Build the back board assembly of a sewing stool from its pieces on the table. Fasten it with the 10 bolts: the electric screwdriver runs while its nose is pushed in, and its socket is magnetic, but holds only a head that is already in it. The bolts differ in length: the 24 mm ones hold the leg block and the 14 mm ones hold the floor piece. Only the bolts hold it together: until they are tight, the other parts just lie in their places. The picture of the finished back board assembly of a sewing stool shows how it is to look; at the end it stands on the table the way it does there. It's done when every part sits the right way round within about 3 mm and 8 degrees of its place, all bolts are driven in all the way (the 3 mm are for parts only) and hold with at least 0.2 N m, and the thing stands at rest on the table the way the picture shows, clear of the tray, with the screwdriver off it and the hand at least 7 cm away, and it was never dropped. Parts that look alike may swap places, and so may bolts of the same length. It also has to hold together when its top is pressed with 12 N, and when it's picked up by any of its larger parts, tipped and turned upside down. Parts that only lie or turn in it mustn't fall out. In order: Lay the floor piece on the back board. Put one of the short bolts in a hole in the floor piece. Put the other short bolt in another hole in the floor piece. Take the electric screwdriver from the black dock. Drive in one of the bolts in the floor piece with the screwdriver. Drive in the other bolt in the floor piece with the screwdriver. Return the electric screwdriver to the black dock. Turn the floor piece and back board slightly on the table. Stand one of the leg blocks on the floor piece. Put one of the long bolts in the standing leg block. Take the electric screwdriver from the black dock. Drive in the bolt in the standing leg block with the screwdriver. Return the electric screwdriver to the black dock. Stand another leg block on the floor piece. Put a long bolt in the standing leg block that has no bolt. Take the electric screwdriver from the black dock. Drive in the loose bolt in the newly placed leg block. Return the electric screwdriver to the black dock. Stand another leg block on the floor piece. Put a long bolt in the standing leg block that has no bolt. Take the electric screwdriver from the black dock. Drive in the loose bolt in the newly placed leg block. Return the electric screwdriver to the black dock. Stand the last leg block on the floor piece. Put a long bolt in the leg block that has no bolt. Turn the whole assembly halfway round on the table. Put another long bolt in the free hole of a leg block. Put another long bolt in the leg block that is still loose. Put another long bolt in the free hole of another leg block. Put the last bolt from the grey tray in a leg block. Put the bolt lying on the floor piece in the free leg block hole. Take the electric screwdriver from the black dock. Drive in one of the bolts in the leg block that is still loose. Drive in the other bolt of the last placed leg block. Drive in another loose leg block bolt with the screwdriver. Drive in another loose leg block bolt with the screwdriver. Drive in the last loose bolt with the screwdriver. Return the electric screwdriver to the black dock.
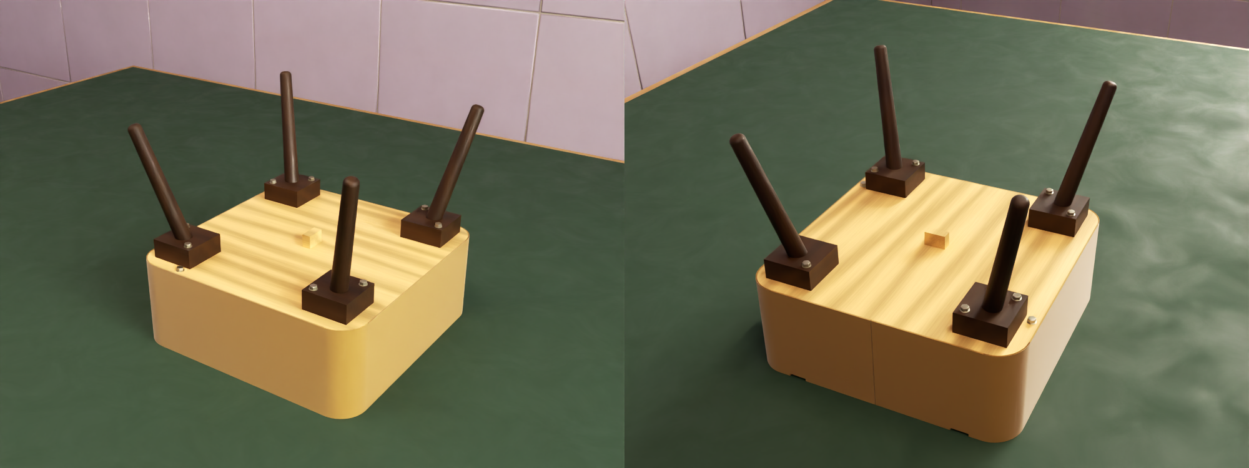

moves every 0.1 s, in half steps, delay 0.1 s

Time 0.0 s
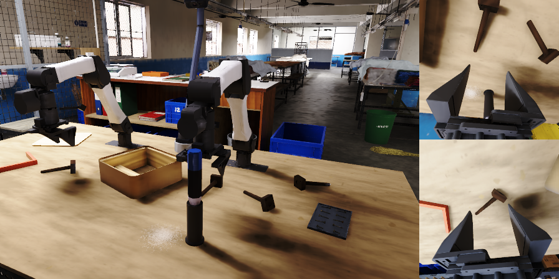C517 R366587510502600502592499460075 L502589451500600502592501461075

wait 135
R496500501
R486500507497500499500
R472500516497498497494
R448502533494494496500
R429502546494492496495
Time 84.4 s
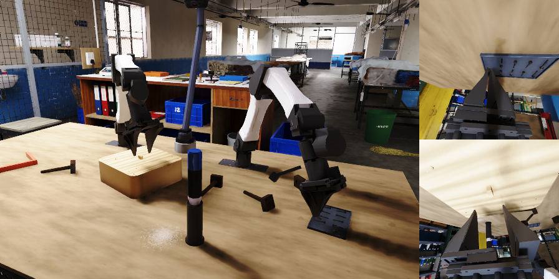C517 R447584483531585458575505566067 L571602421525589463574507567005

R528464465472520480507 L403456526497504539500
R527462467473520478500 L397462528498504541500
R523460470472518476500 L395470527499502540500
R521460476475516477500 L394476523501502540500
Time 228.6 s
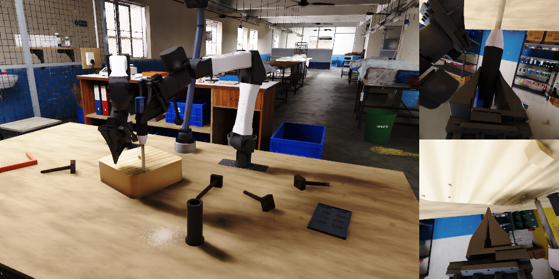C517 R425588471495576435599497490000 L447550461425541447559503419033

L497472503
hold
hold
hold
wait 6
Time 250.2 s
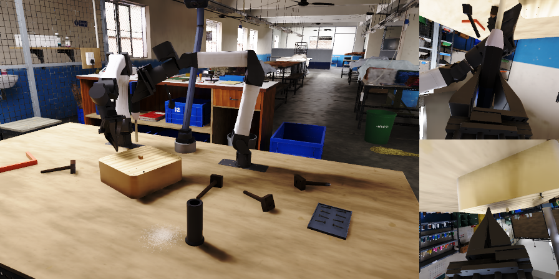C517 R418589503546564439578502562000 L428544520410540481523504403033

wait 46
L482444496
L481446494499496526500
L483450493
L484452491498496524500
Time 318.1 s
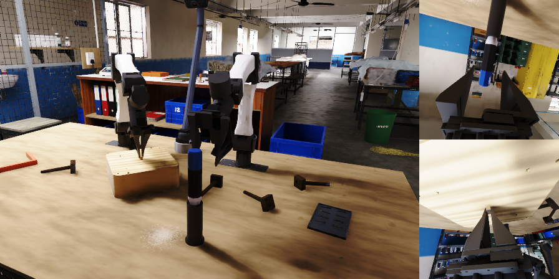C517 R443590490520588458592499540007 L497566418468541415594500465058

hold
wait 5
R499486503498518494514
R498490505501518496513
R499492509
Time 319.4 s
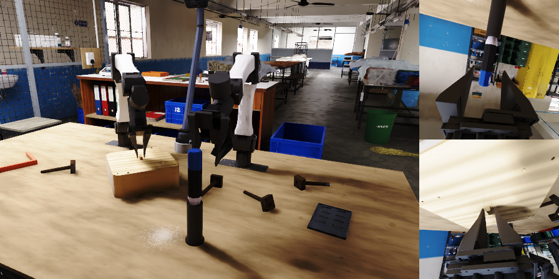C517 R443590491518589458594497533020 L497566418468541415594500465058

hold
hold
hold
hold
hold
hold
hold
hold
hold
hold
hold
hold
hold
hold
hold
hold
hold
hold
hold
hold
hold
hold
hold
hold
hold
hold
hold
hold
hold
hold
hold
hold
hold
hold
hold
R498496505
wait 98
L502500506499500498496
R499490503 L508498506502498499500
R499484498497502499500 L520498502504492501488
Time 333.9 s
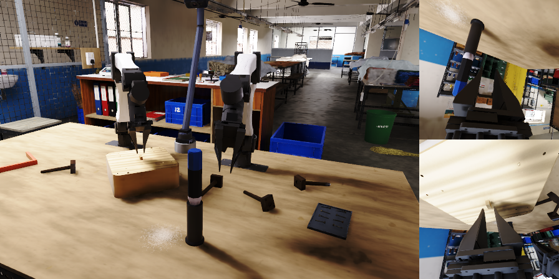C517 R443586491518589458594497533020 L513575425487564424599509490026

L551534535526472501500
L542530530520478502500
L535532528517480500500
L534538530519480500500
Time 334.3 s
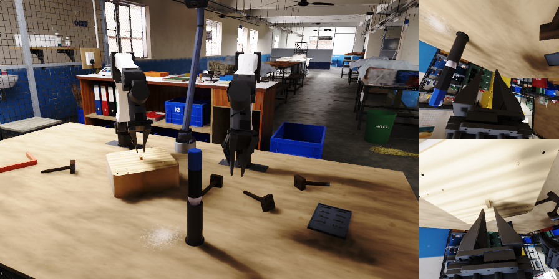C517 R443586491518589458594497533020 L522581432498575434599510508026

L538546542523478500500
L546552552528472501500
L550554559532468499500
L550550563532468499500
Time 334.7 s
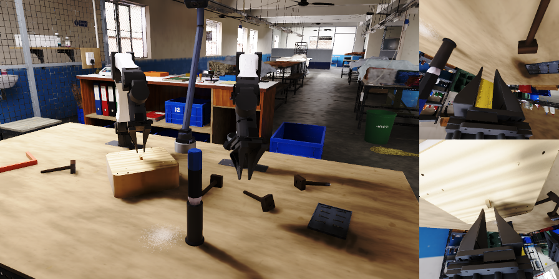C517 R443586491518589458594497533020 L529588439506583445597509524026

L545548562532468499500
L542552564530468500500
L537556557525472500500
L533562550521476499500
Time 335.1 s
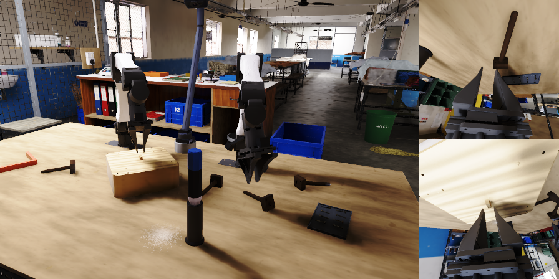C517 R443586491518589458594497533020 L535595448514590459591504541026

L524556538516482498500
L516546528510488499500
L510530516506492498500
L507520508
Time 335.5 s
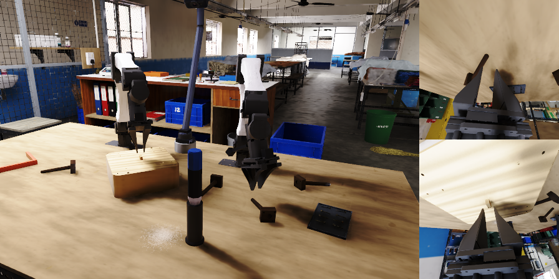C517 R443586491518589458594497533020 L539604455517593469587500549026

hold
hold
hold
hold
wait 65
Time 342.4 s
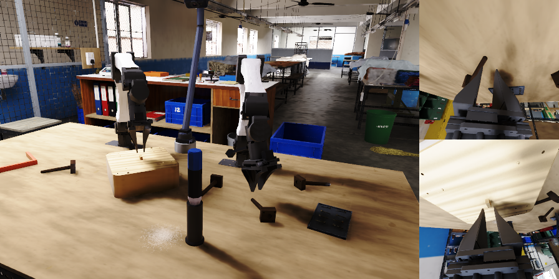C517 R443586491518589458594497533020 L539604455518593469587500550026

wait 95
L502502499499500498500
L499496496495504498500
L498492488488510496500
L499488479481516494500
L498484471475520490500
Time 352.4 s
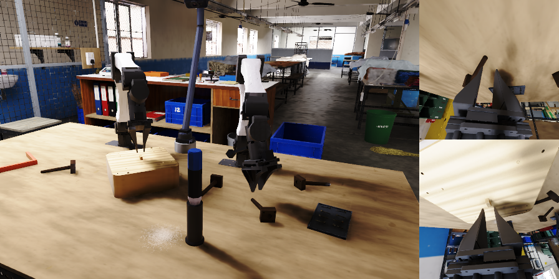C517 R443585491518589458594497533020 L538604454517593466588501547026

L499484466473522488500
L501490468473522488500
L503500471472522487500
L501506474474520488500
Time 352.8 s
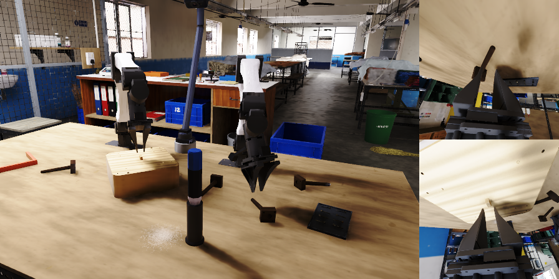C517 R443585491518589458594497533020 L538601448517585450593502535026

L501508478477518489500
L502506482481514490500
L499504490485510493500
L498502494490506495500
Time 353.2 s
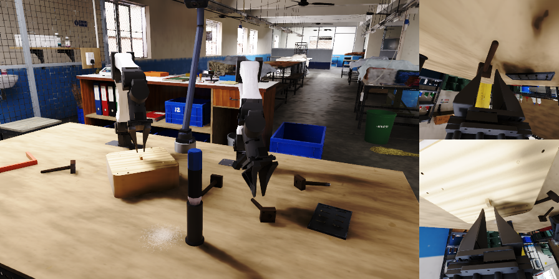C517 R443585491518589458594497533020 L539603443516576437597500525026

hold
L500498500
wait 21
L499504503499502498500
L499512503502504499503
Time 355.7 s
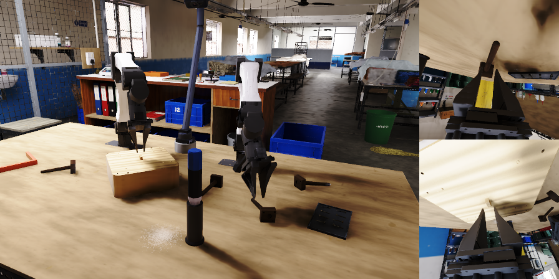C517 R443585491518589458594497533020 L538604442515573434597500523026

L499520503
L499526503502504499495
L499532504
L498534507
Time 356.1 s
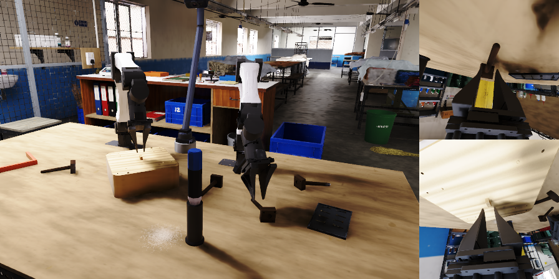C517 R443585491518589458594497533020 L538605442515573433598500522024

L500530506
L502526506
L499520503
L499516503
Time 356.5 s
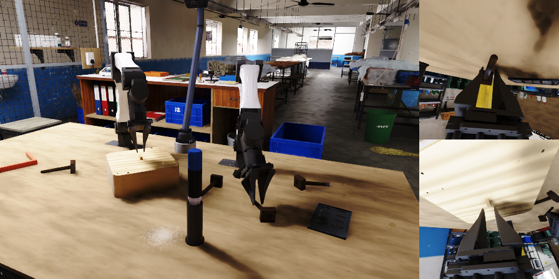C517 R443585491518589458594497533020 L539610443515573433598500521024

hold
hold
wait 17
L499510504502502499476
hold
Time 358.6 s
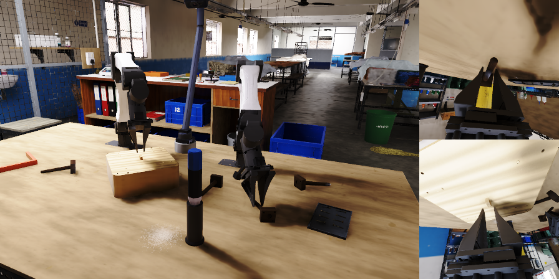C517 R443585491518589458594497533020 L538610443515573433598500521023

hold
hold
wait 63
R500490500499500498505 L499504503
R502498493501494497500 L499490498500502500500
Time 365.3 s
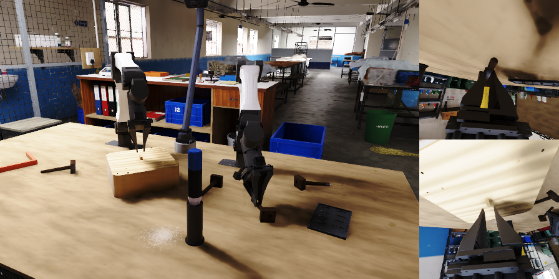C517 R443585491518589458594496533020 L538610442515573433598500521011

R504502488502488495504 L500474494498500501500
R508502480502480493500 L495454493497502499500
R510502475503472490508 L497438491495502498500
R516502473502466487500 L494434489495506493500
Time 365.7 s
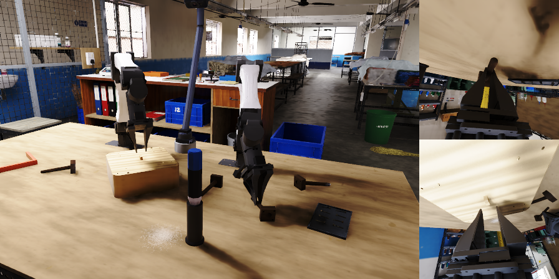C517 R444585489523588459592494539029 L538609443515574434598499521011

R519502470501462485508 L489442493499512490500
R517500471501462485500 L480456498503520484500
R517496471498464484505 L478466504506524481500
R513496476497470486500 L480476503506524481500
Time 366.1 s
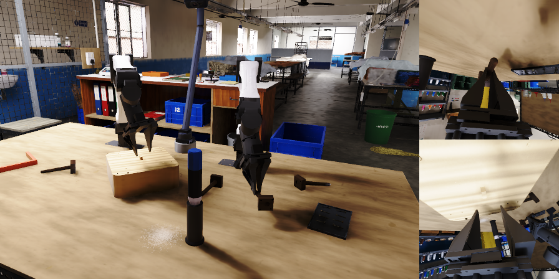C517 R447584483542585467578486562050 L536600443514575435599493512011

R510498480496476489504 L484480502505520483500
R509500482496480489500 L487482498503518484500
R508500480496480489508 L485482499505520483500
R510498473493474486500 L480480503508526480500
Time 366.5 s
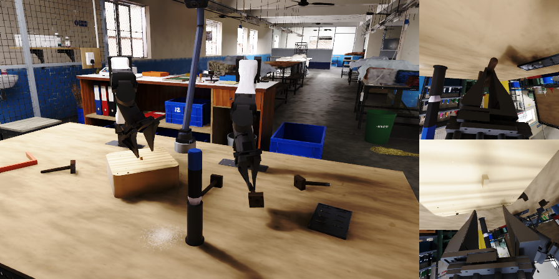C517 R449583480552580471567483572054 L533599445513576437599484500011

R511494466489468481508 L476478504508530476500
R511492466488466479500 L475476507510532473500
R510490467486466479504 L477476506510532473500
R508488469484468478500 L477476508510534473500
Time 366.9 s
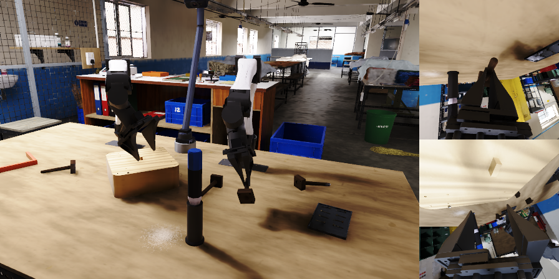C517 R451581474567571477548482586074 L528595447512579440593470479011

R506488470483470476500 L477474506508534474500
R505490471481470477500 L475472507508536474500
R504490469481472477500 L475470507508534474500
R502488470479474476500 L475470509509536471500
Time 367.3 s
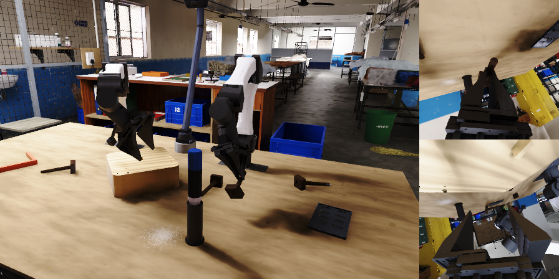C517 R453579469578560482531488594074 L524592449511581442582460460011

R500486470479476476500 L475470509507536472500
R499486473479478478500 L478468510508534474500
R500488475480480479500 L480468509506532475500
R500492481486486484500 L479464507505534473500
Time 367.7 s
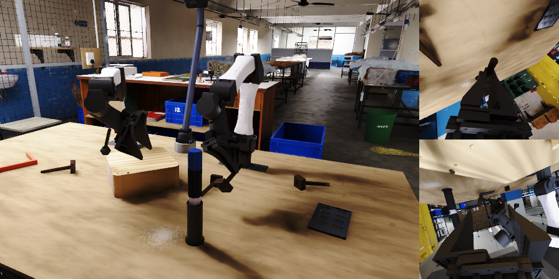C517 R453575464588545488514499599074 L520588452512582444564451440011

R498498488492490488500 L477464508505536473500
R498502494 L475462509505536473500
L475462509505536473500
L477462508505536473500
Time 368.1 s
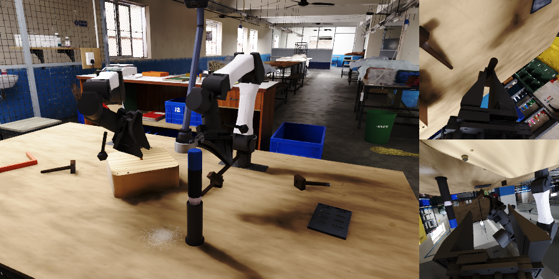C517 R453573461592538491508506600074 L516582454512583445540446426011

L477462508505536473500
L478462510503534473500
L478464510503534473500
L478464510503534473500
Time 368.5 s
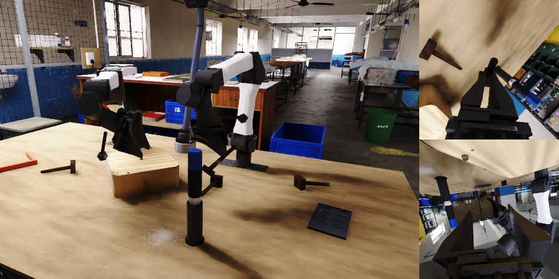C517 R453573461592538491508506600074 L512576456514583446514445418011

L478464510503534473500
L476462511503536473500
L474464509503536471500
L466468512501536472500
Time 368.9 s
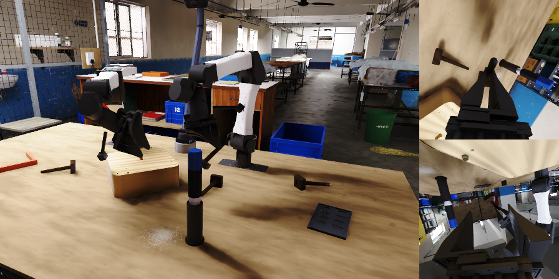C517 R453573461592538491508506600074 L507570460515583446483448416011

L458474513501536472500
L447480517501536472500
L439488519501534472500
L434492523500534475500
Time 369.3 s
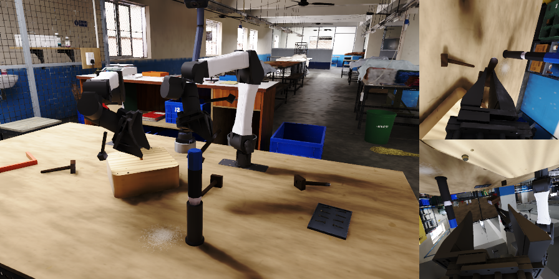C517 R453573461592538491508506600074 L499567463516581444456455422011

L433492526500534475500
L433492528497534473500
L432492530497536473500
L432494535494538472500
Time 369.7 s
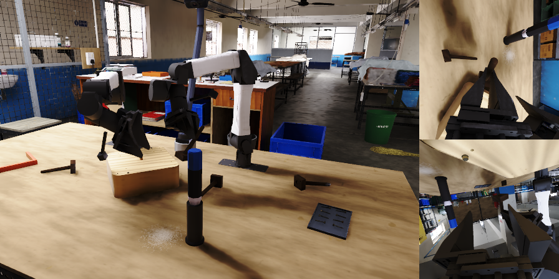C517 R453573461592538491508506600074 L487567468516579441434465434011

L434494536495536474500
L439498537493534475500
L448502533493528479500
L463514526495520485500
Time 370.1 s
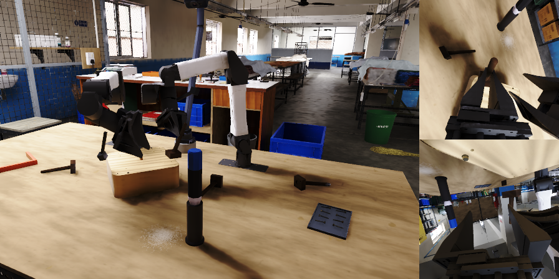C517 R453573461592538491508506600074 L477567475515576437418474449011

L476520517497512491500
L487524507
L496524501496504495500
L499522498
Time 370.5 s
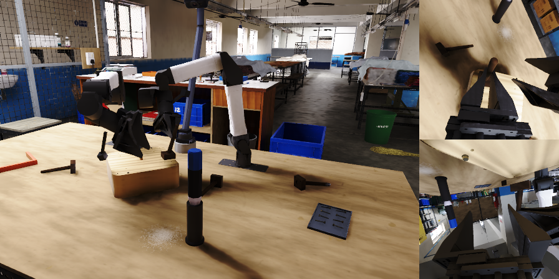C517 R453573461592538491508506600074 L472571479513575435413478456011

L499516498
hold
hold
hold
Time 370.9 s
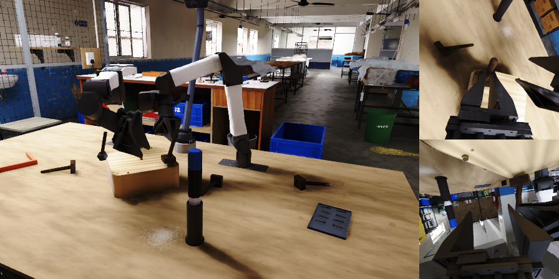C517 R453573461592538491508506600074 L472573479514575435413478456011

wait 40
L497502499
hold
L496500499
L494502500
L492504501496500495500
L494508500
